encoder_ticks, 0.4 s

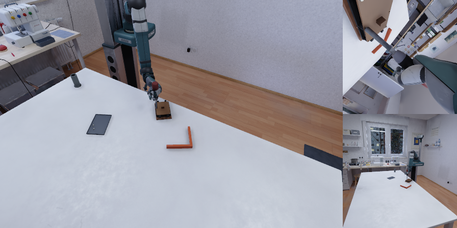R joints 45 59 106 -77 -86, 508 -497 157, 14 -99 -3, 99 14 7, 0, tips 35 65 102, 20 40 64, 5 40 63. Torso joints 641. Base. Camera 942 -1101 780, -31 63 -71, 89 46 2
2562,2723,3256,1175,1073,0,35,65,102,20,40,64,5,40,63,641,0,0,2048

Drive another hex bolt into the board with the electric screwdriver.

2559,2718,3263,1172,1066,0,34,66,102,22,49,58,6,45,60,641,0,0,2048
